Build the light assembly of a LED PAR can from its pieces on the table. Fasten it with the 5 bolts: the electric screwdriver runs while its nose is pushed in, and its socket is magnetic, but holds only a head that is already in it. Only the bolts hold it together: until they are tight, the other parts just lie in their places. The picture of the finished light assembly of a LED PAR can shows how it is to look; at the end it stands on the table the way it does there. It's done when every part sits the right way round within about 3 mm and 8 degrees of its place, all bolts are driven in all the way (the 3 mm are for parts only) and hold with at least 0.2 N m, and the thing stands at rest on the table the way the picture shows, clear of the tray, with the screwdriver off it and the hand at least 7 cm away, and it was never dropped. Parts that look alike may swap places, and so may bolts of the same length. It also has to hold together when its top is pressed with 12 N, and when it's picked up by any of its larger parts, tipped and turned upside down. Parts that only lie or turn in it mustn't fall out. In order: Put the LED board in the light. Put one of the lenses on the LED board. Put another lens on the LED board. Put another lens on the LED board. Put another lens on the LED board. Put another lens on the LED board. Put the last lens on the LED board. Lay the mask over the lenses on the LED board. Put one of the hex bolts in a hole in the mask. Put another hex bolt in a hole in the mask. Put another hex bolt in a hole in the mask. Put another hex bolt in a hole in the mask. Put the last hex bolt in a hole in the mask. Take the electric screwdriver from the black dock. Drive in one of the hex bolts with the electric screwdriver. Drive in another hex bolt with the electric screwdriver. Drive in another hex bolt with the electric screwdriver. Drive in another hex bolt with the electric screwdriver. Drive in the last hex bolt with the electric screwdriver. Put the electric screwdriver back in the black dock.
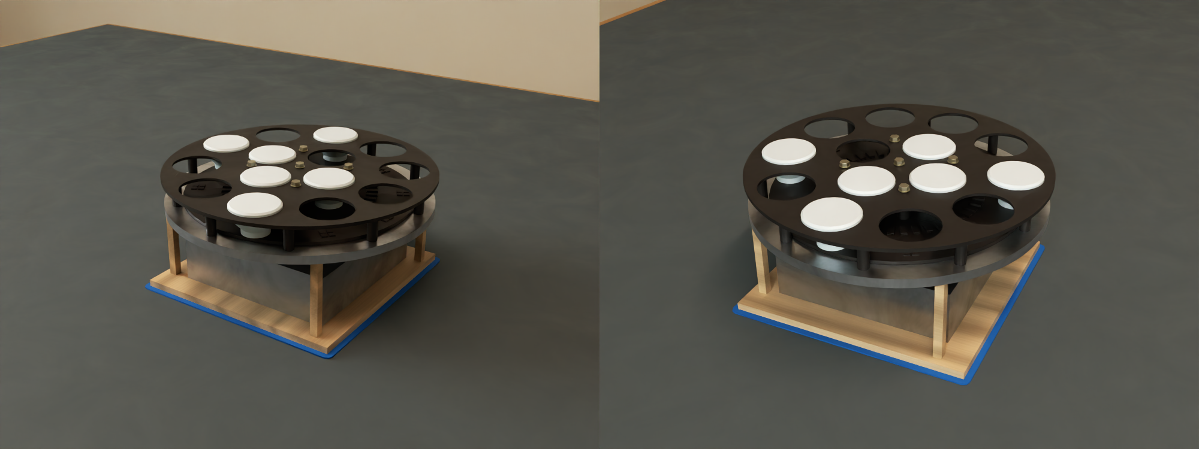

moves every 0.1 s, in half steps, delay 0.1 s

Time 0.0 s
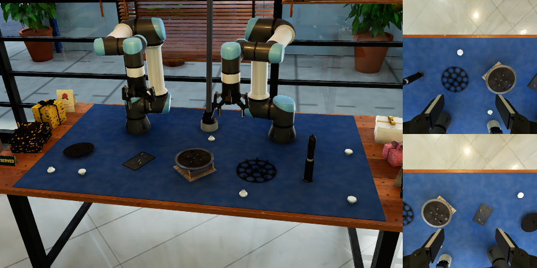C529 R423687640500600500402500519085 L522690621500600501402500519085

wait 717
R495504503500504500460 L501508497500500500467
R481512511500512500460 L505524493
R467520519500522500460 L508544486
R457528526501530497478 L510566481
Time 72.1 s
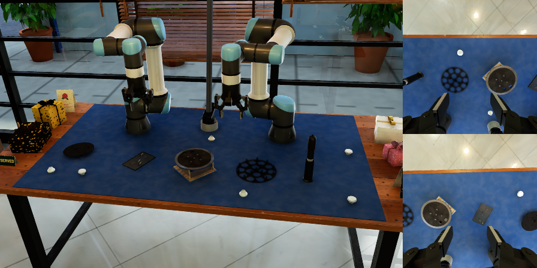C529 R421689642500600500403500525044 L522694620500600501402500519051

R451534532501534497500 L511582475
R450534533500536500500 L514590472
R452534534500536500500 L515592473
R453534531499536498500 L515592473
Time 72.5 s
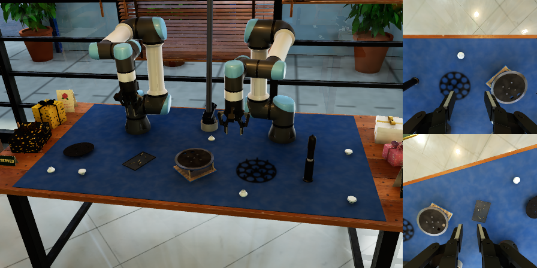C529 R410696649501600500413501549026 L525712614500600502402500519052

R453532531500536500500 L515590473
R453530531502536499500 L514592472
R453530531502536499500 L512590473
R451532532500536500500 L513590474
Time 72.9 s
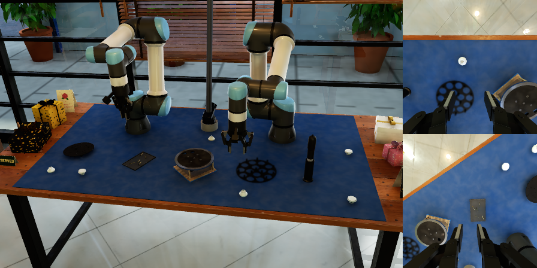C529 R400704656503600500430502571026 L528732608500600502402500519052

R449534531500534500500 L516588475
R450536529502536499500 L517590472
R452536529502536499500 L517588472
R453534531500534500500 L512576477
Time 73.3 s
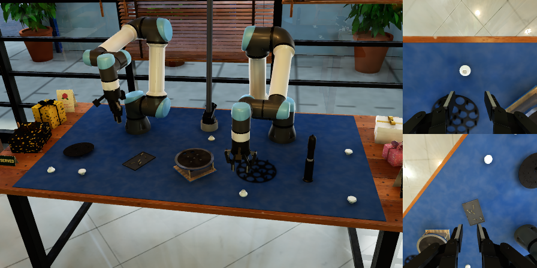C529 R389711662504600499452503588026 L531752602500600502402500519052

R450532530500536500500 L506560483
R448532530500536500500 L503542489
R448532530500536500500 L502526495
R447532532502536499500
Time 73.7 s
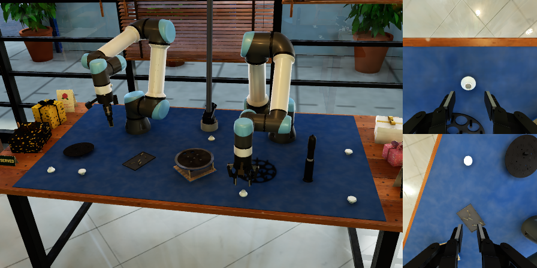C529 R378719669505600498478503597026 L533764599500600502402500519052

R450532533502536499500 L500502500
R451534532500536500500
R455536530500534500500
R453536531502534499500
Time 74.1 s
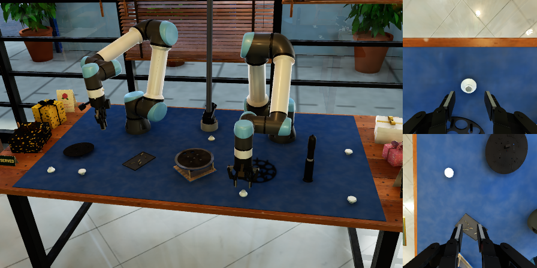C529 R367726676506600496505503600026 L533764599500600501402500519052

R450536530502536499500
R448534530500536500500
R448532530501536502500
R449534531503536501500
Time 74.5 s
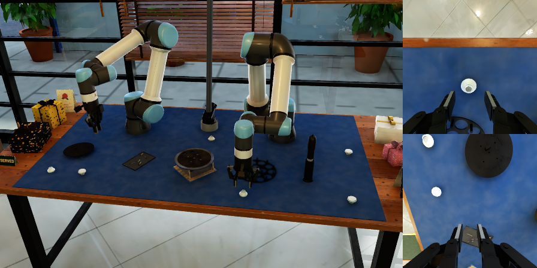C529 R357733682506600495529503596026 L533764599500600501402500519052

R450534533502536499500
R450536533500536500500
R451534532500536500500
R452532534500534500500
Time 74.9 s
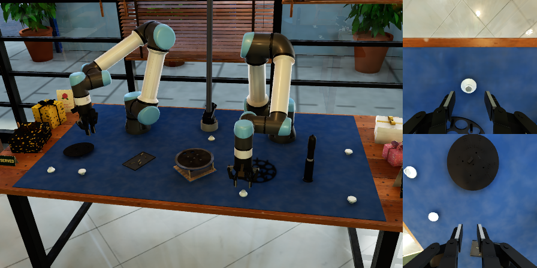C529 R346741689506600494554502584026 L533764599500600501402500519052

R451530535502536499500
R451530532502536499500
R450530530500536500500
R450532530500536500500
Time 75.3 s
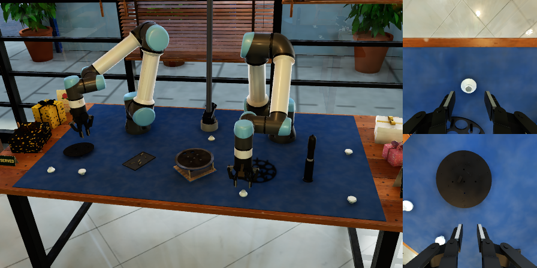C529 R335748696506600493575500566026 L533764599500600501402500519052

R450532529502534499500
R451534528503534501500
R452536529503536501500
R454540528500534500500
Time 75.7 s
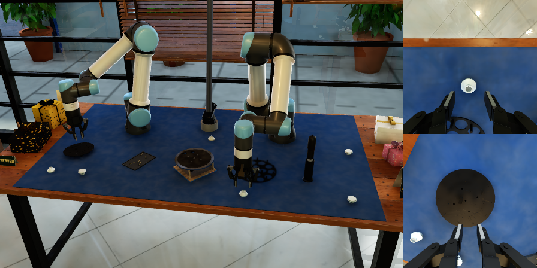C529 R324755703505600492590499544026 L533764599500600501402500519052

R463538521500526500500
R481530511500514500500
R493520504501506502500
L500500500
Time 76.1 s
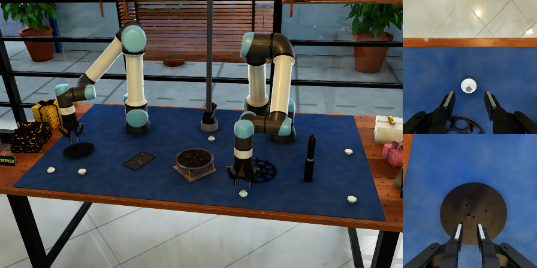C529 R316763707505600491597498526026 L533764599500600501402500519052

hold
hold
R500500500
hold
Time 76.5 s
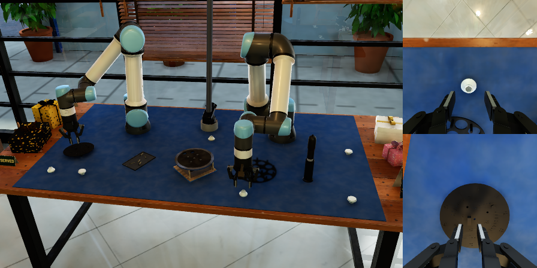C529 R316764707503600492597499525026 L533764599500600501402500519052

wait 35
R500502500
R499512498
R499524498
R499528498499502498500
R499526498
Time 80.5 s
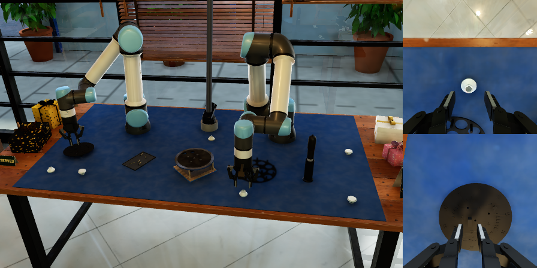C529 R316766707504600492597499525026 L533764599500600501402500519052

R499524498
R502520499
hold
R500502500501500502474
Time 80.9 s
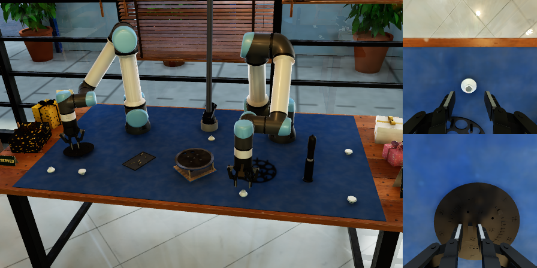C529 R316772707504600491597498524026 L533764599500600501402500519052

hold
hold
hold
hold
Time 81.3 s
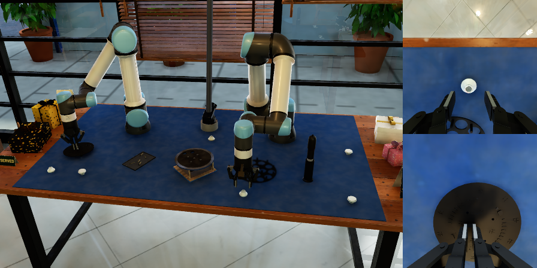C529 R316772707504600492597498524007 L533764599500600501402500519052

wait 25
R498490501
R498472504
R505456504500494500500
R522454499500482500500
R541458491500474500500
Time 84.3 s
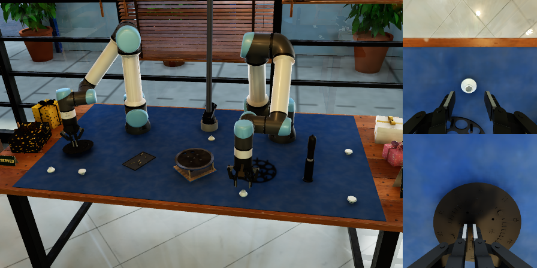C529 R317765707503600492596499527007 L533764599500600501402500519052

R556464485500468500500
R563470481500464500500
R564474480500464500500
R564476480500464500500
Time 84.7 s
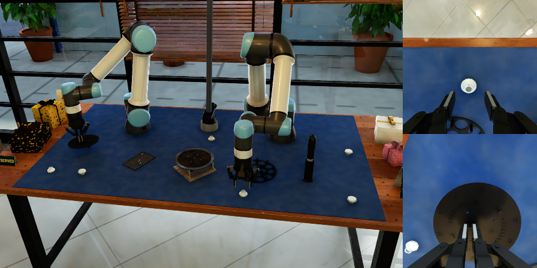C529 R329758704504600493586500551007 L533764599500600501402500519052

R563476481500464500500
R564476480500462500500
R563478478500462500500
R562480479500464500500
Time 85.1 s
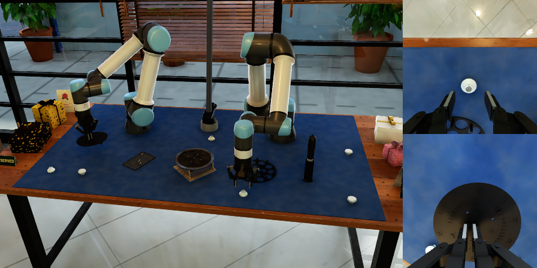C529 R343753699505600494569501572007 L533764599500600501402500519052

R560478480500462500500
R556476482500462500500
R555476480500464500500
R556476477500464500500
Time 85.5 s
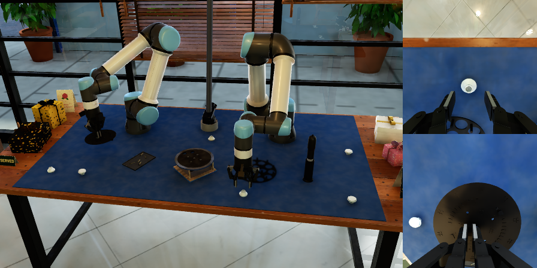C529 R356748695505600496546501589007 L533764599500600501402500519052

R556476477498462501500
R555476480497462499500
R557476479499464498500
R559478478500464500500
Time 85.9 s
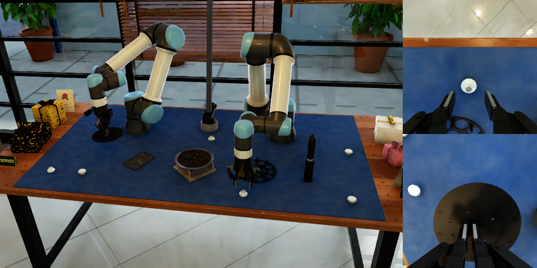C529 R368742691505600497519502598007 L533764599500600501402500519052

R559480478500464500500
R560482480500464500500
R561486482500464500500
R560488480497462499500
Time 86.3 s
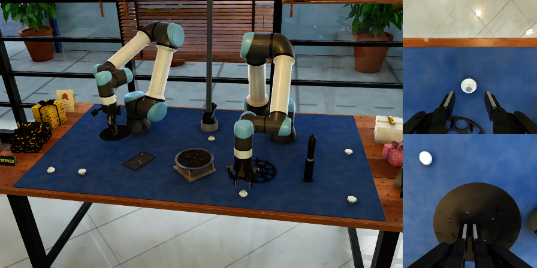C529 R380739687504600498495502600007 L533764599500600501402500519052

R559490478499462498500
R559490478500464500500
R560490480498464501500
R561492482497464499500
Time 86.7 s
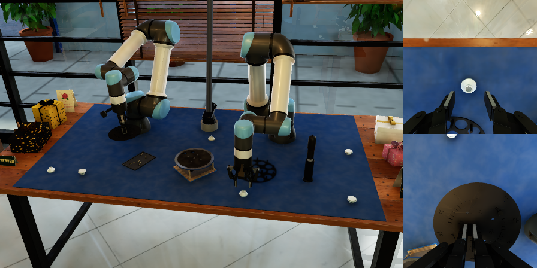C529 R393736682504600499467502594007 L533764599500600501402500519052

R563494481499464498500
R562496479500464500500
R559498478500464500500
R559500478499462498500
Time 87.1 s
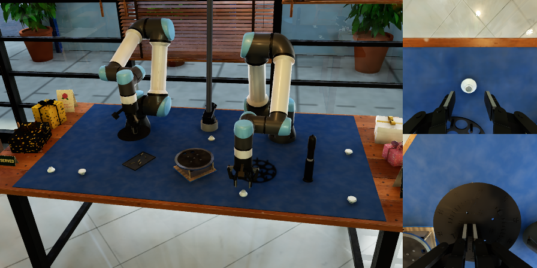C529 R408735677503600500439502579007 L533764599500600501402500519052

R557504479497464499500
R557506479498464501500
R560508480500462500500
R562510479499464498500
